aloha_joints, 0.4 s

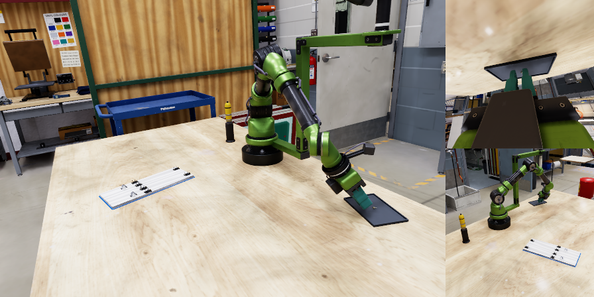R joints -63 46 18 91 18 52 58, -5 501 34, -54 19 -82, -33 -94 0, 13. Camera 621 1013 473, -38 -86 -33, -90 43 -8
[-1.099, 0.808, 0.322, 1.594, 0.311, 0.915, 1.013, 0.14]

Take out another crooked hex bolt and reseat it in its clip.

[-1.107, 0.853, 0.321, 1.512, 0.227, 1.014, 0.954, 0.14]
